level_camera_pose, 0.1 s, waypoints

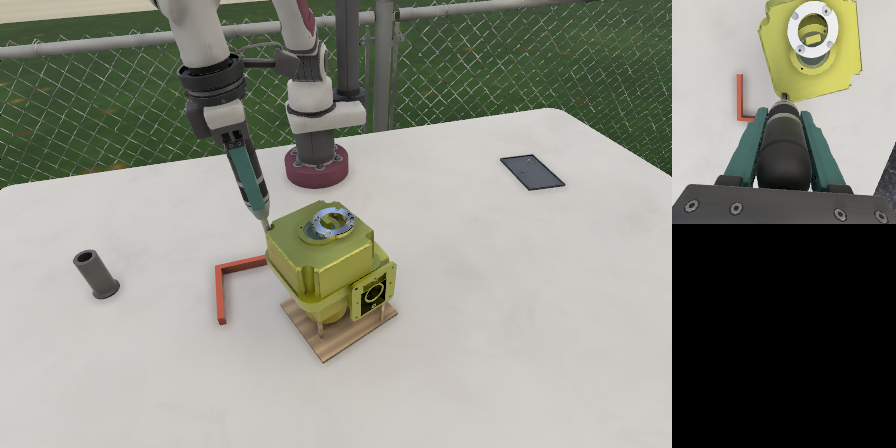R -122 297 417, 10 99 4, 27 1 -96, 36. Camera 561, -2 65 76, 100 4 0
R469574354510599504527501404036

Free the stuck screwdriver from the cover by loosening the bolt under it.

R470575354508599508527505404026
